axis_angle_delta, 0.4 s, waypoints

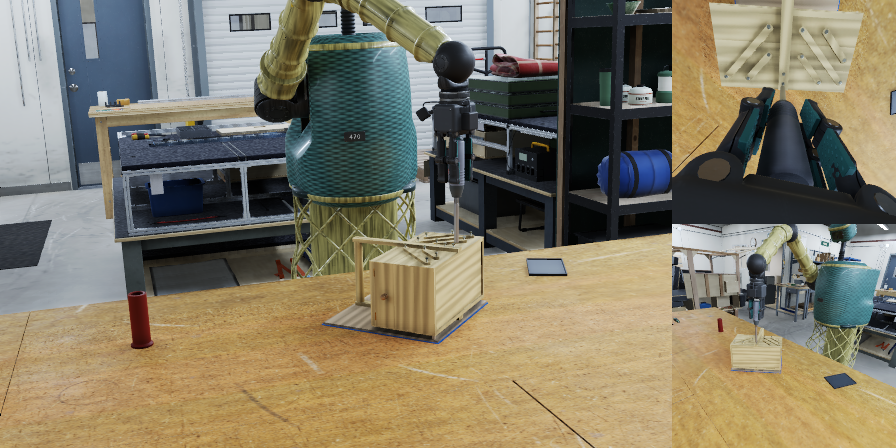R 812 184 331, 0 0 -100, -69 72 0, 33. Base. Camera 2517 -99 626, -97 1 -22, 3 100 -5

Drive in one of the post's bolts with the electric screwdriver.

position: -0.5 -0.6 0.0; rotation: 0.63 0.76 0.16 0.2; gripper: 2.3
base: 0.0 0.0 0.0
